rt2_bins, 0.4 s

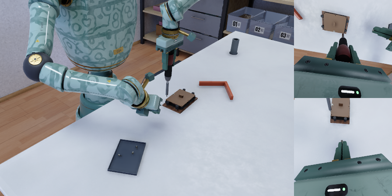R 491 -135 834, -1 67 -74, 94 25 22, 2. L 432 8 951, -1 0 -100, 0 -100 0, 34. Base. Camera 1022 -780 1446, -55 62 -55, 75 67 0

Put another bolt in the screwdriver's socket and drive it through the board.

0 116 192 126 181 172 103 255 128 128 128 128 128 128 198 128 128 128
